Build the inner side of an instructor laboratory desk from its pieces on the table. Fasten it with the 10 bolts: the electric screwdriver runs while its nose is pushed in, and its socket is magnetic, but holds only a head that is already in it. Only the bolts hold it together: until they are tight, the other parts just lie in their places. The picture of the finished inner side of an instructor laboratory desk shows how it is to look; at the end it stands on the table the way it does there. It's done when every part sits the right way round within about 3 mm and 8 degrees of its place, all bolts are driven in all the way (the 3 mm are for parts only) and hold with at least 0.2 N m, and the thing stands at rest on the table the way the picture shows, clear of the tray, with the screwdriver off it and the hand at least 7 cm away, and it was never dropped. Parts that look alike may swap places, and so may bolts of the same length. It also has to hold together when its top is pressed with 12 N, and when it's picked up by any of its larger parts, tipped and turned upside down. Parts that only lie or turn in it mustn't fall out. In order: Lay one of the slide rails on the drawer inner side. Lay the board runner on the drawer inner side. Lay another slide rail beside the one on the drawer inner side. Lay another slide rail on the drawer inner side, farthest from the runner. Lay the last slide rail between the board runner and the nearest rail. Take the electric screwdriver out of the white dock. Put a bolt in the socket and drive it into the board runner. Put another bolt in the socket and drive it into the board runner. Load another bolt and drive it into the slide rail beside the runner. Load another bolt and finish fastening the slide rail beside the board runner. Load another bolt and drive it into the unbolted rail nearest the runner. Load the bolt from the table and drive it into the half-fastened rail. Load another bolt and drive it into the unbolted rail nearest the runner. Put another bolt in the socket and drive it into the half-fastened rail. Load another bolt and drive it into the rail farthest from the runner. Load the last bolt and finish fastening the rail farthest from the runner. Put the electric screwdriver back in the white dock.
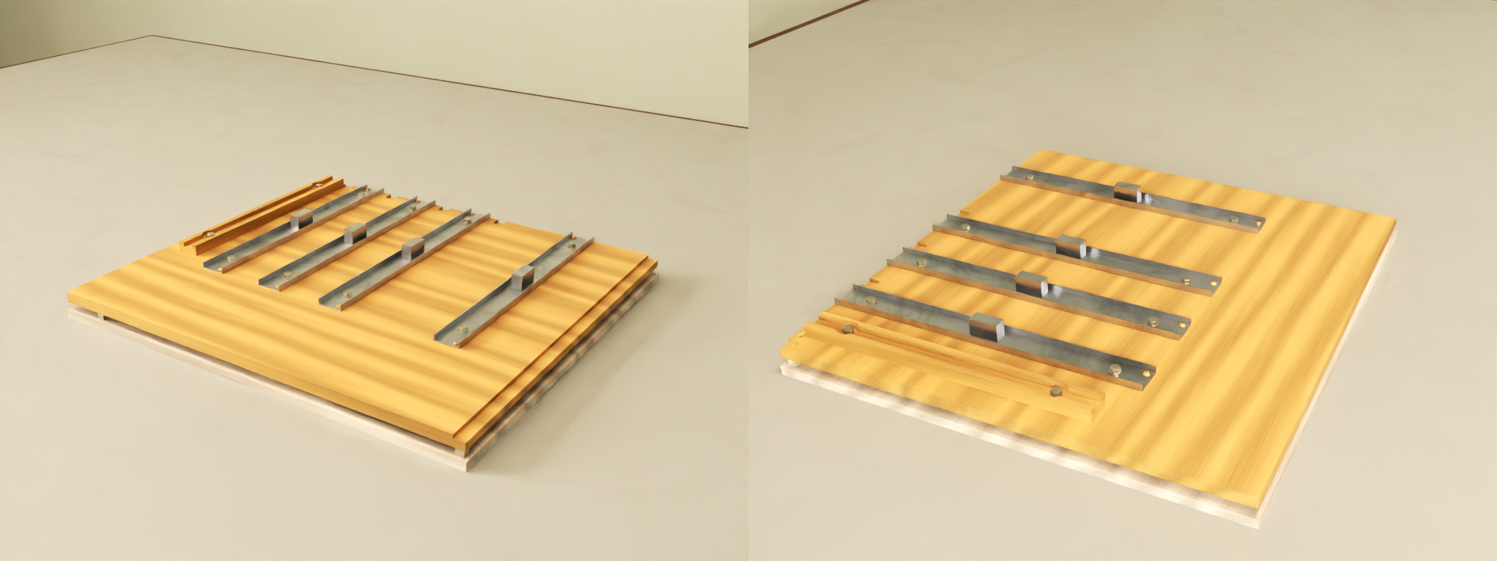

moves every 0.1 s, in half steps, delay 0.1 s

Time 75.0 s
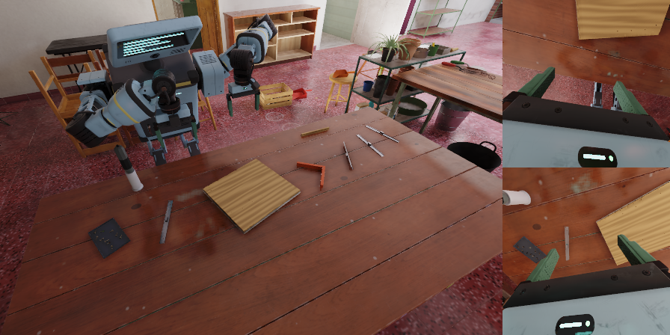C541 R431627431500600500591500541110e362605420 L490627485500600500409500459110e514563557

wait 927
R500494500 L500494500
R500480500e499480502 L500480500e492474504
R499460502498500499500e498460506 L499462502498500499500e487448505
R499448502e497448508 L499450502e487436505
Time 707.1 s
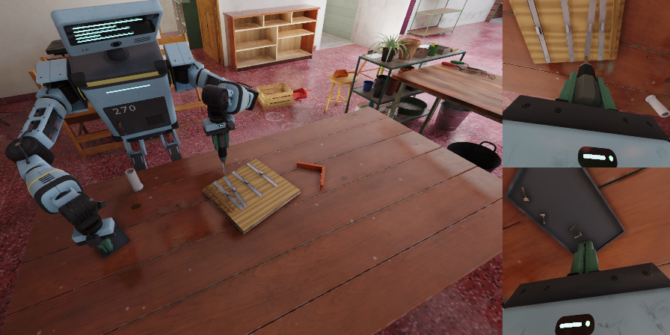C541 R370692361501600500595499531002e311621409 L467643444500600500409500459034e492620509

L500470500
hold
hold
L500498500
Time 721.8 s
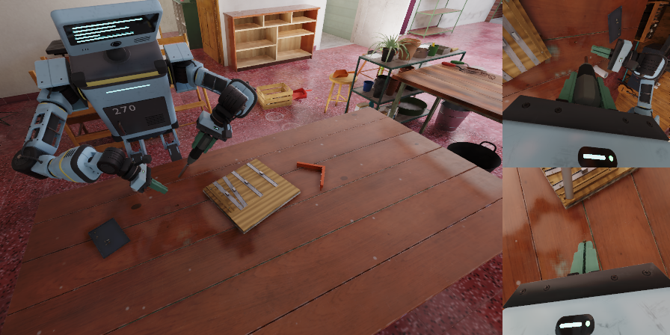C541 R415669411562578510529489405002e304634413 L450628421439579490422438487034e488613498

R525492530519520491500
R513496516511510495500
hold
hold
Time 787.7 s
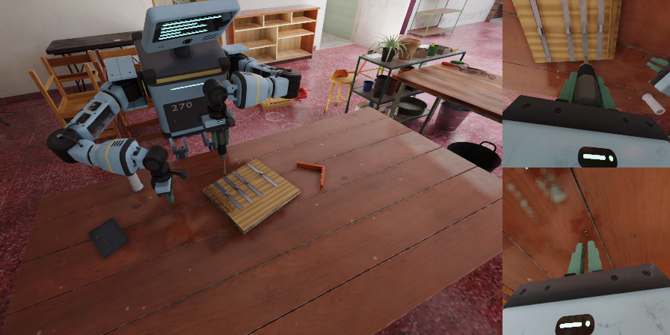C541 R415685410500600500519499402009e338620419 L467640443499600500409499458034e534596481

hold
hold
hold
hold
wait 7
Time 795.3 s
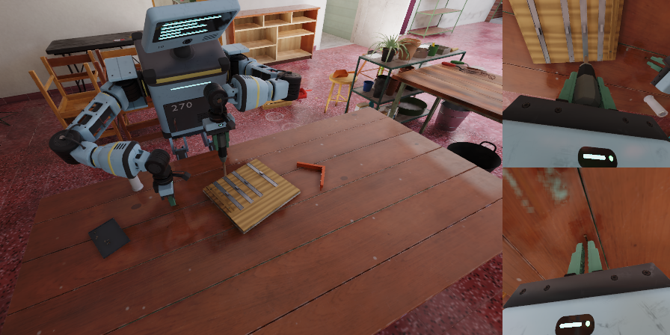C541 R416689410500600500532500405009e340622419 L467644443499600500409499458034e534598481

R502520501500496500500 L499508502
R498516499 L500506500
R498510499 L500506500
R500504500
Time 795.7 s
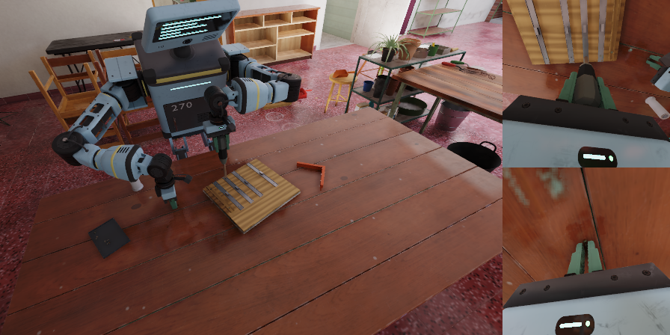C541 R416693409500600500535500406009e341624419 L468646443499600500409500458034e534599481

R502502501500500500492
hold
hold
hold
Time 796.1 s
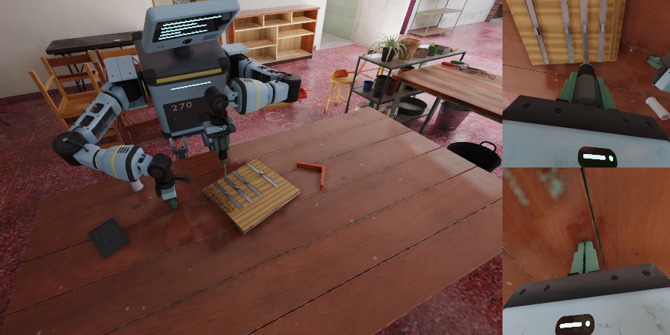C541 R416693410500600500535500406002e341624419 L468647443499600500409499458034e535599481

R500502500
hold
hold
hold
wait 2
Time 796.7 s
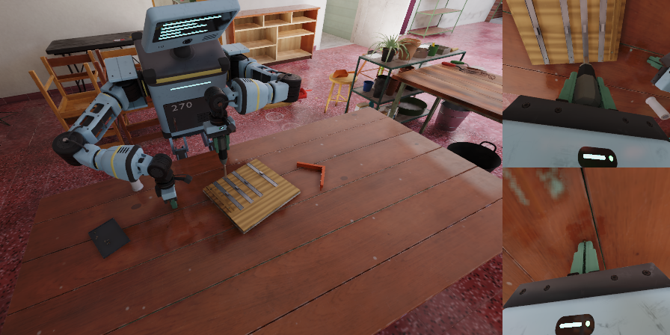C541 R416693409500600500535500406002e341624419 L468647443499600500409499458034e535599481

hold
hold
hold
Re495546518 Le488576496
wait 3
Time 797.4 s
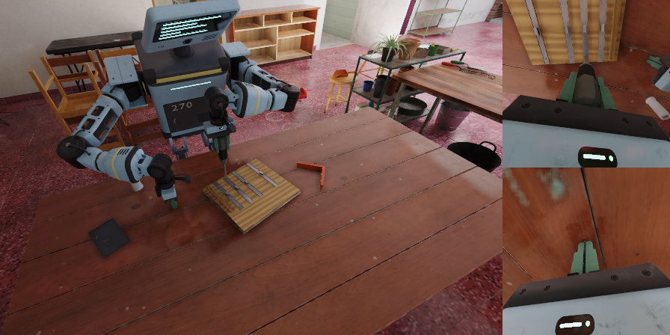C541 R416693410500600500535500406002e340629421 L468647443499600500409499458034e533609481

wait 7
R500500500
R500488500 L500504500
R500472500501500498500 L500508500
R502452504500502493500 L500510500
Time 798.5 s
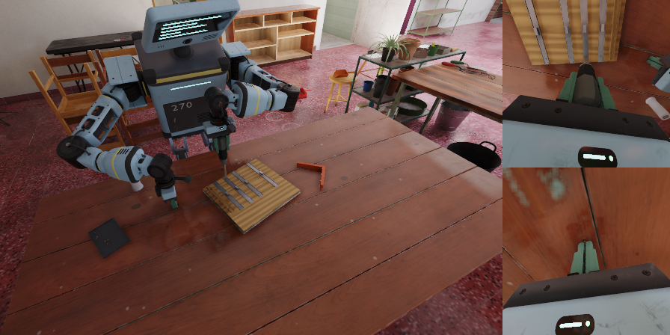C541 R416692410500600500535500406002e341629421 L468647443499600500409499458034e533609481

R508440510502504487500 L499508502
R513448516505506479500 L499508502
R518462520507506473500
R520474524507508469500 L500506500
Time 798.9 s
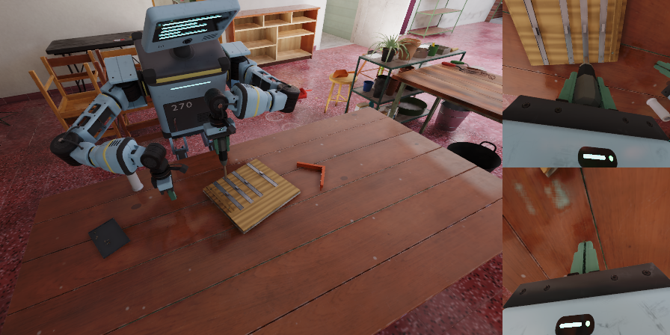C541 R418681412510599501533498405002e336625421 L468648443500600500409500458034e533610481

R520480524509508467500 L500506500
R520482524509508467500
R520482524509508467500
R520482524509508467500 L500506500
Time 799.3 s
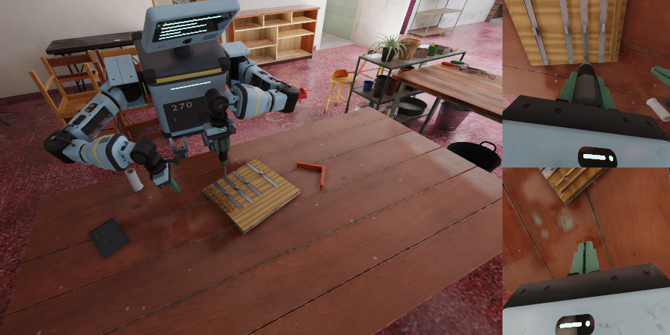C541 R422676417534594505526496404002e328626426 L468649443500600500409500458034e533610481

R520482524509508467500 L500508500
R520480524510508468500
R518482523512506469500
R516484519510506472500
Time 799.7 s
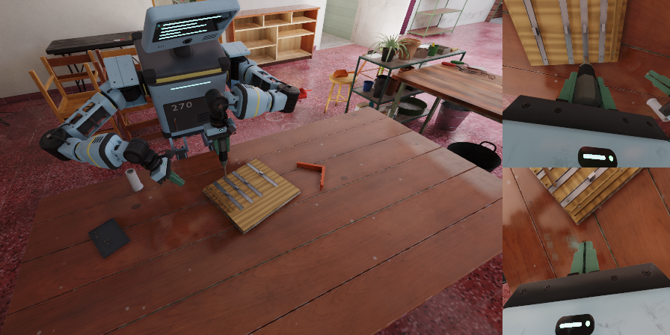C541 R427671422556582509519497402002e320627431 L468649443500600500409500458034e533610481

R510488514507504480500
R504492508502502490500 L500508500
R502498501
hold
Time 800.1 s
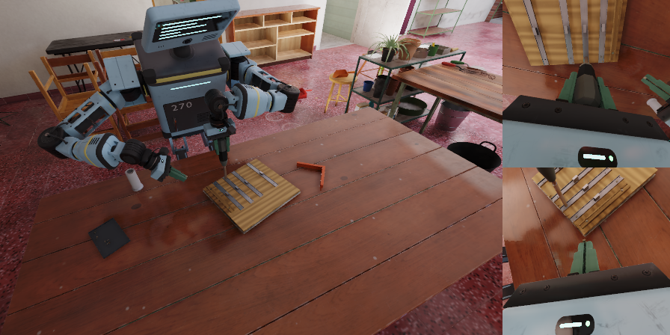C541 R429668425568572510516499401002e316628434 L468649443500600500409500458034e533610481

hold
hold
hold
L500508500
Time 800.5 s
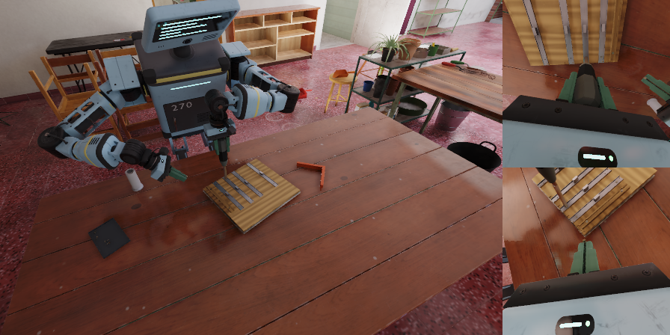C541 R429669425568572510516499401002e316628434 L468649443500600500409500458034e533610481

hold
hold
hold
L500508500
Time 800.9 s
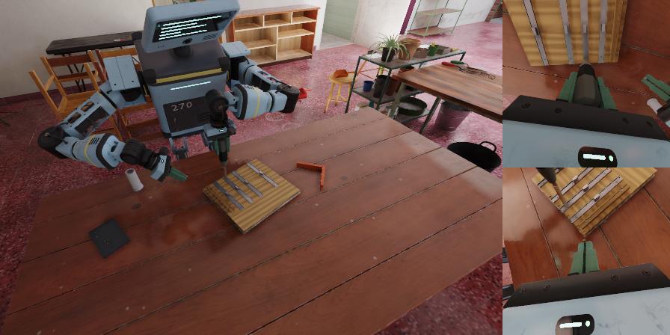C541 R429669425568572510516499401002e316628434 L468649443500600500409500458034e533611481

hold
hold
hold
L500508500
